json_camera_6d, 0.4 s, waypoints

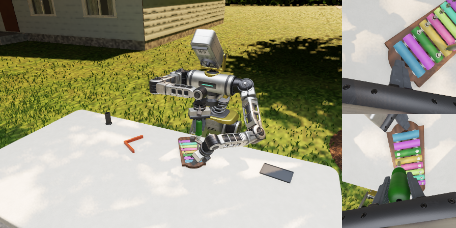R 153 82 1375, 2 90 43, -99 7 -10, 36. L 123 258 1326, -36 60 71, 72 -31 62, 0. Base. Camera 835, -2 -90 -43
{"right": {"position": [0.153, 0.082, 1.375], "rotation": [0.120, 0.424, -0.898, -0.993, 0.067, -0.101], "gripper": 0.036}, "left": {"position": [0.123, 0.258, 1.326], "rotation": [-0.594, -0.736, 0.326, 0.721, -0.307, 0.621], "gripper": 0.000}, "base": [0.000, 0.000, 0.000]}

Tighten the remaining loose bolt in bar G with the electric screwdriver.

{"right": {"position": [0.153, 0.086, 1.377], "rotation": [0.120, 0.424, -0.897, -0.993, 0.068, -0.101], "gripper": 0.026}, "left": {"position": [0.123, 0.261, 1.328], "rotation": [-0.597, -0.733, 0.328, 0.721, -0.310, 0.620], "gripper": 0.000}, "base": [0.000, 0.000, 0.000]}
